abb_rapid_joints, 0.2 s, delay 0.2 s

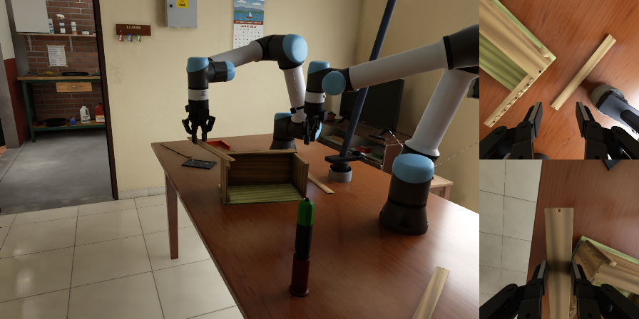R joints 20 24 80 102 92 -82, 624 -80 221, -2 -4 -100, -98 -20 2, 31. L joints 49 -14 123 112 86 -8, 194 30 215, -2 -8 -100, -85 -53 6, 47. Camera 963 1176 561, -36 -88 -31, -93 37 2
T_ROB_R: MoveAbsJ [19.9,23.5,79.6,101.9,91.6,-81.7], vmax, fine, tool0;
T_ROB_R: g_MoveTo 30.5;
T_ROB_L: MoveAbsJ [49.4,-13.7,122.6,112.1,85.8,-8.4], vmax, fine, tool0;
T_ROB_L: g_MoveTo 46.7;

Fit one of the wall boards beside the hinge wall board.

T_ROB_R: MoveAbsJ [25.8,20.6,78.9,95.3,95.2,-104.9], vmax, fine, tool0;
T_ROB_R: g_MoveTo 20.9;
T_ROB_L: MoveAbsJ [56.0,-14.9,127.7,113.5,88.9,-29.9], vmax, fine, tool0;
